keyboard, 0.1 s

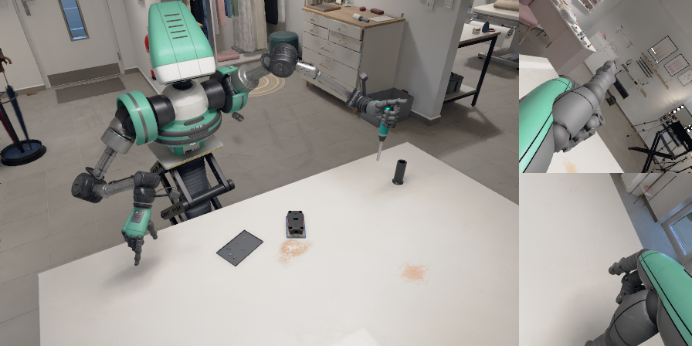R -395 855 813, -2 100 -4, -25 -5 -97, 72, tips 15 -12 123, 15 105 124, 6 44 74, -9 40 66, -21 39 59. L 426 593 1139, -16 0 -99, -99 0 16, 0, tips 65 -95 80, 22 -41 72, 5 -38 73, -11 -36 71, -28 -43 75. Base. Camera 1738, -2 58 82, 100 4 0

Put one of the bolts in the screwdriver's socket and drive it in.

-
